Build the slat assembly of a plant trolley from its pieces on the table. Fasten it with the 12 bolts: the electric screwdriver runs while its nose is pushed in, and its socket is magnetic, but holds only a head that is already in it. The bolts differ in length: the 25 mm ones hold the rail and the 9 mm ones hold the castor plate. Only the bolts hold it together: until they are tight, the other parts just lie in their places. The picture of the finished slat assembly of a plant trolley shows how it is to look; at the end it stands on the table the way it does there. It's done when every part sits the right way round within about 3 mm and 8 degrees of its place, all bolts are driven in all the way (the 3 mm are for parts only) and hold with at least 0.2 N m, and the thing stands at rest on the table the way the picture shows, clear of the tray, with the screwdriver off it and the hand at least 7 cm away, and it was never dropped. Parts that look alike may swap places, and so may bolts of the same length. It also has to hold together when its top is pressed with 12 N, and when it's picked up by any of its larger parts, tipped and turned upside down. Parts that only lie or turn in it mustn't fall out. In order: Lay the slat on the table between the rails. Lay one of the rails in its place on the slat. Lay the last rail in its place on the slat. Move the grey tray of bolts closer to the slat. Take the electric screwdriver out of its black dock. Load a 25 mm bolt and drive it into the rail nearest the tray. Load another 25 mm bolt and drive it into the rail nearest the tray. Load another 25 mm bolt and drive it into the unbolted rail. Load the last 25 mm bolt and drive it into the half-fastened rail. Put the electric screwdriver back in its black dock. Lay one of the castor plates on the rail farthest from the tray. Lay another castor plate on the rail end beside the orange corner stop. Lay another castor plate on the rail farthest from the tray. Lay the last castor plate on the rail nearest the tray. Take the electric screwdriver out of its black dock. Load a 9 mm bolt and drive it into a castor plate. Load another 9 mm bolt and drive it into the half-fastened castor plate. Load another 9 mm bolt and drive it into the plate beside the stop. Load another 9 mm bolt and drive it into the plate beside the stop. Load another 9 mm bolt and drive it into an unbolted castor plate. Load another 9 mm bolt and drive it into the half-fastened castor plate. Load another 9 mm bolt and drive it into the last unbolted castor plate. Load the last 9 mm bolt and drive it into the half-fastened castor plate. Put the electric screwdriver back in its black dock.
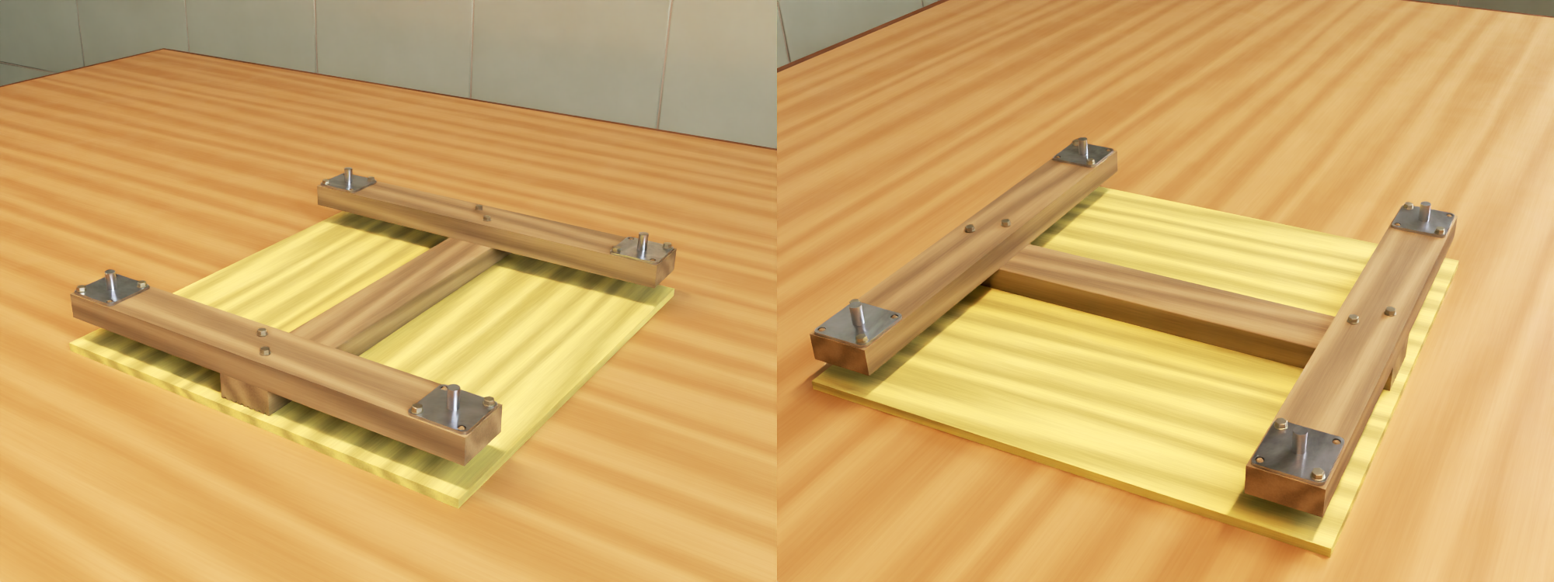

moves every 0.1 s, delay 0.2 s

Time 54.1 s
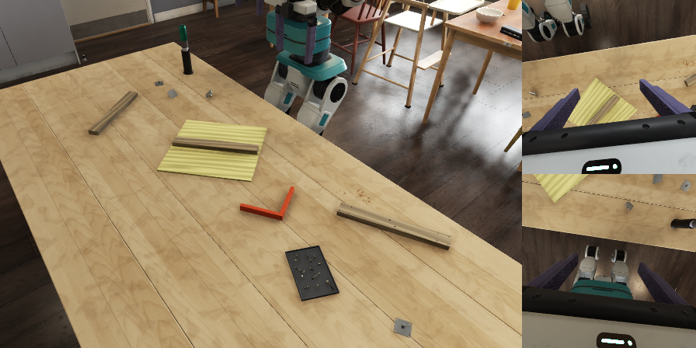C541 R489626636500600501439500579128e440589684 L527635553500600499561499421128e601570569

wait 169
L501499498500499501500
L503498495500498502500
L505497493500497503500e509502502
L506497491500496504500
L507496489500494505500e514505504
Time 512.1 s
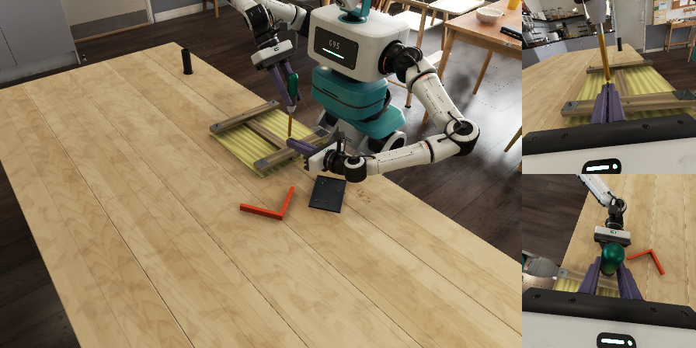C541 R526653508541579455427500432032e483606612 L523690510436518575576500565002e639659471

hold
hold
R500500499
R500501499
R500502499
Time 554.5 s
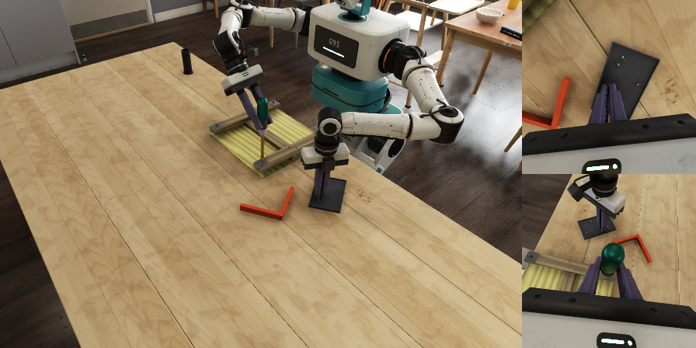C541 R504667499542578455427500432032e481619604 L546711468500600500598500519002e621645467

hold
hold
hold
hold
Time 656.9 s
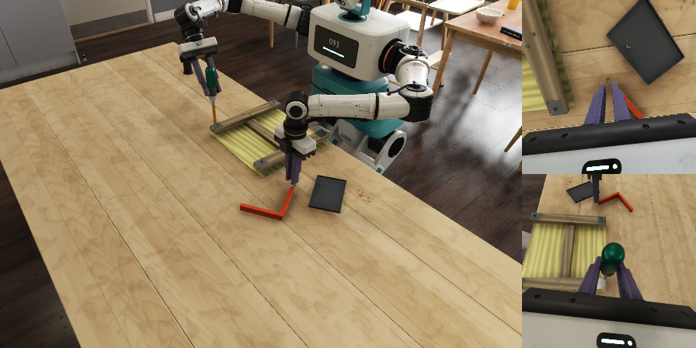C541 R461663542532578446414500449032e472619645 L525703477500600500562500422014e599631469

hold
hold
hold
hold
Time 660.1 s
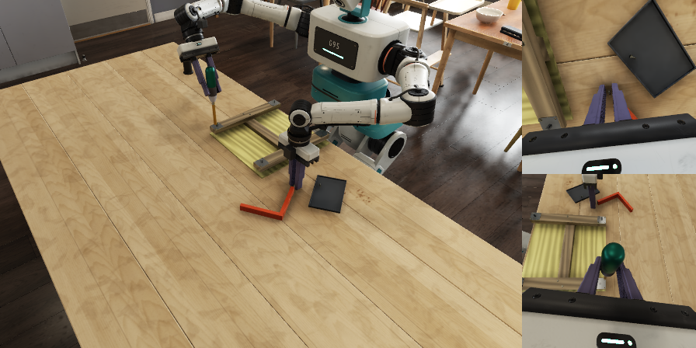C541 R461663542532578446414500449032e472620645 L528712480500600500562500422011e602633469

hold
hold
hold
hold
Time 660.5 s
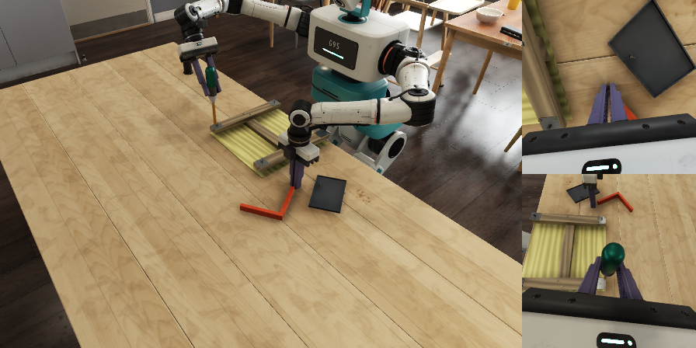C541 R461663542532578446414500449032e472620645 L528712480500600500562500422006e602633469

hold
hold
hold
hold
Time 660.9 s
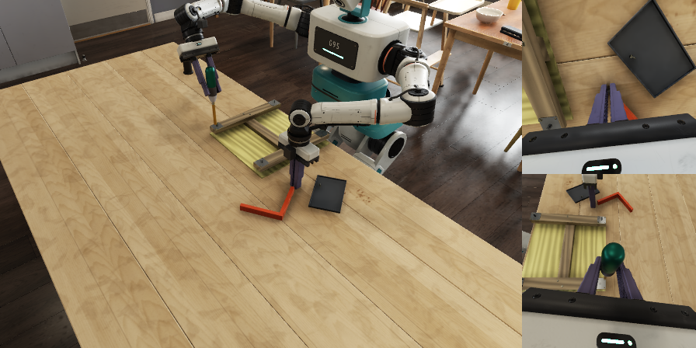C541 R461663542532578446414500449032e472620645 L528712480500600500562500422006e602633469

hold
hold
hold
hold
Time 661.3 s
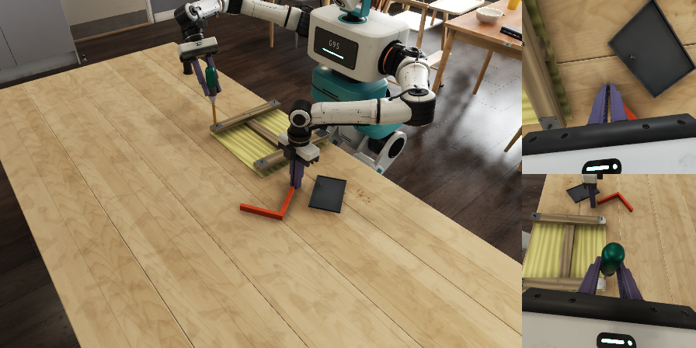C541 R461663542532578446414500449032e472620645 L528712480500600500562500422006e602633469

hold
hold
hold
hold
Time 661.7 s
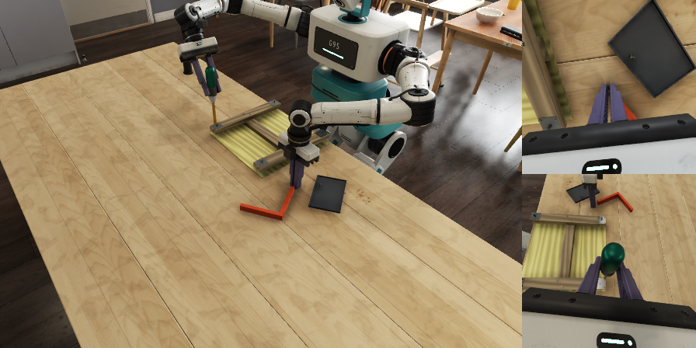C541 R461663542532578446414500449032e472620645 L528712480500600500562500422006e602633469

hold
hold
hold
hold
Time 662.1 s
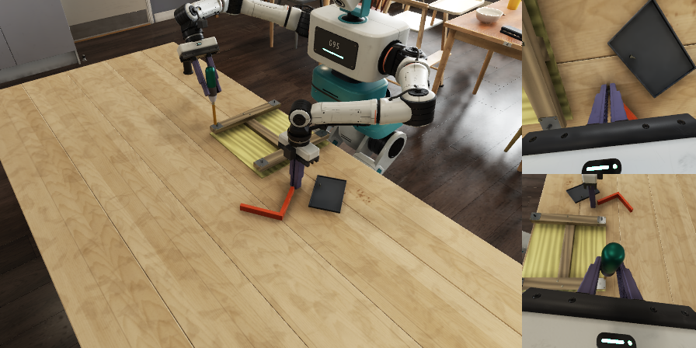C541 R461663542532578446414500449032e472620645 L528712480500600500562500422006e602633469

hold
hold
hold
hold
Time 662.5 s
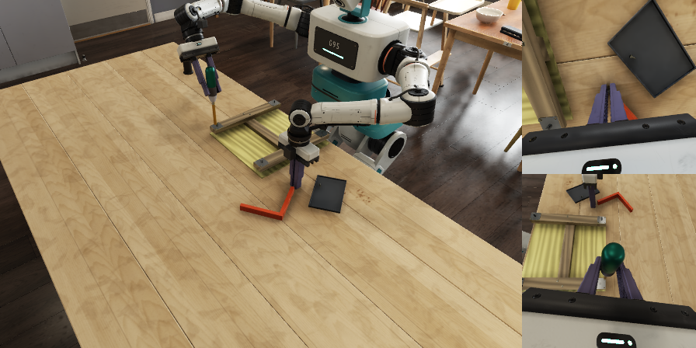C541 R461663542532578446414500449032e472620645 L528712480500600500562500422006e602633469

hold
hold
hold
hold
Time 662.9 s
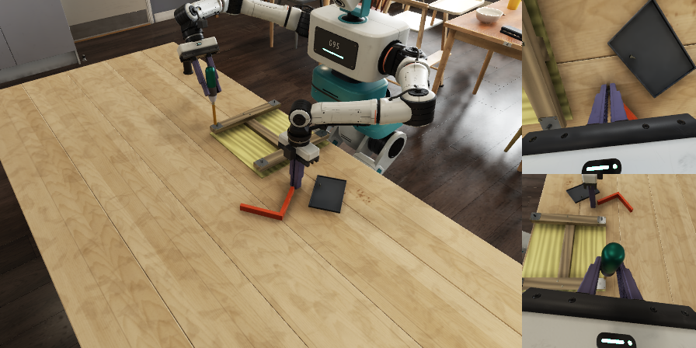C541 R461663542532578446414500449032e472620645 L528712480500600500562500422006e602633469

hold
hold
hold
hold
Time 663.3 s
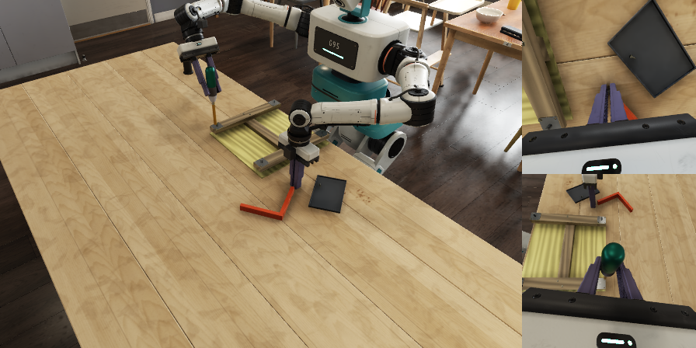C541 R461663542532578446414500449032e472620645 L528712480500600500562500422006e602633469

hold
hold
L500499500
L500496500
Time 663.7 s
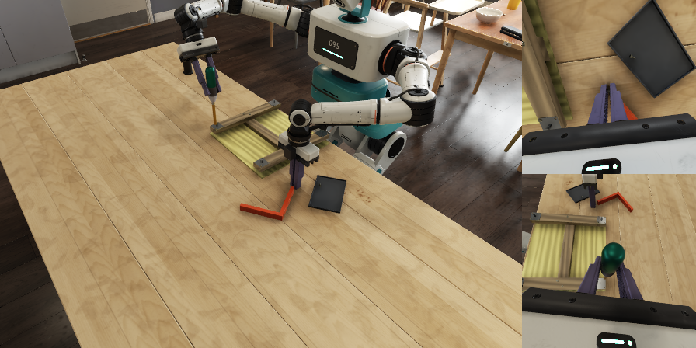C541 R461663542532578446414500449032e472620645 L528712480500600500562500422006e602633469

L502493499500499500500
L505489498500496500500
L510487496500492500500
L517487494500488500500
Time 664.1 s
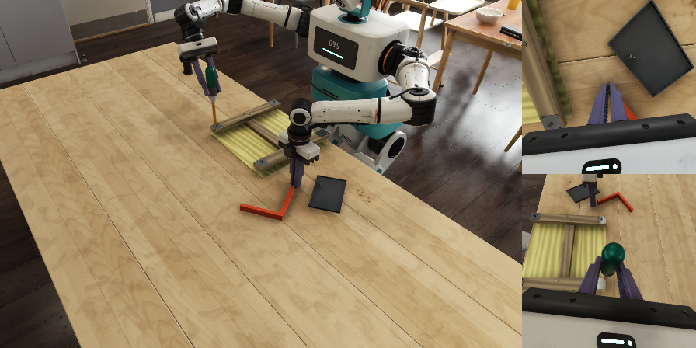C541 R461663542532578446414500449032e472620645 L528710479500600500563500422006e602633469

L523489491500486500500
L528492488500484499500
L529495486501483499500
L529499486501483500500
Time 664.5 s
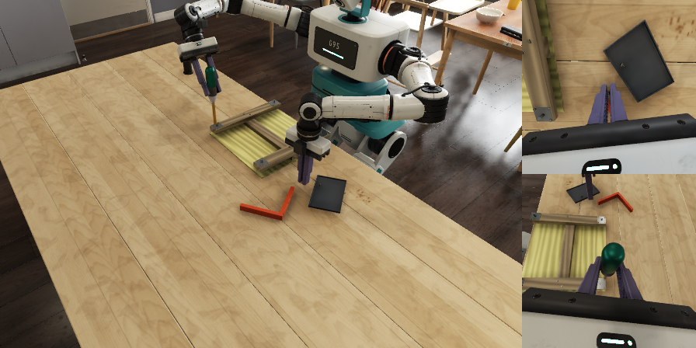C541 R461663542532578446414500449032e472620645 L535704477500600499575500434006e610631467

L528503487500483500500
L525507489500485499500e523501501
L520510491500487499500
L513511494500490500500
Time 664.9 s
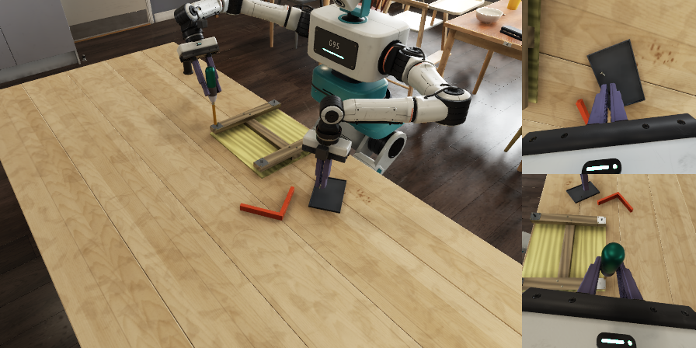C541 R461663542532578446414500449032e472620645 L549704470500600500591500459006e626632467

L508511497500494500500
L503509498
L500507500500499500500
L500504500
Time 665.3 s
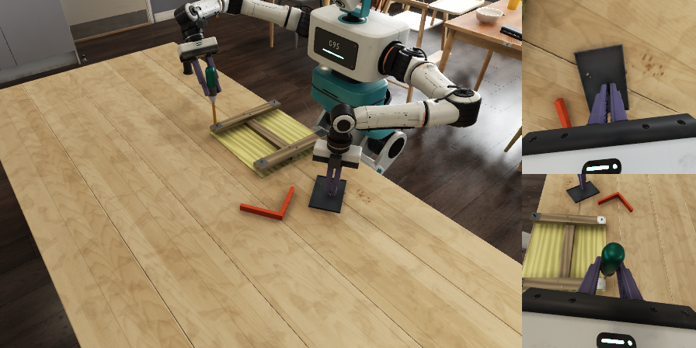C541 R461663542532578446414500449032e472620645 L554709467500600500596500471006e629633467

L500502500
hold
hold
hold
